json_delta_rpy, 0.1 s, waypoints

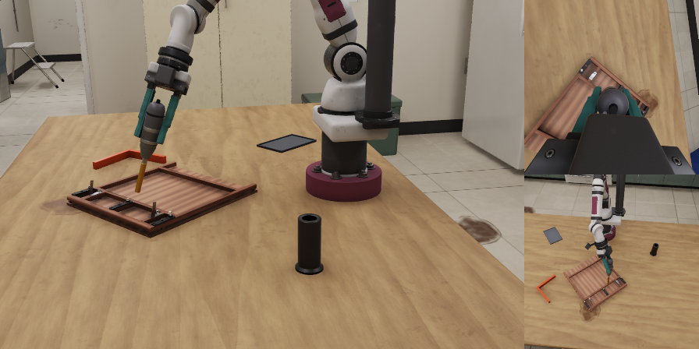R 418 79 934, 37 32 -87, 92 -28 28, 35. Camera 360 1285 1254, -13 -94 -33, -99 14 -2

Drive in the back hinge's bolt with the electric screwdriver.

{"arm": {"position": {"x": -2.7, "y": 28.3, "z": 15.0}, "rotation": {"roll": 2.9, "pitch": 10.6, "yaw": -17.9}, "grip": 0.01}}
